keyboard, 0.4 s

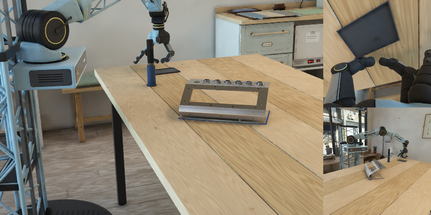R -27 541 2470, 0 100 0, -99 0 11, 8, tips 0 -17 157, 30 124 157, 0 15 160, -30 125 157. Camera 579, -1 31 95, 100 3 0

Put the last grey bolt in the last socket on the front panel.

> a1 f3 s12 i1 q2
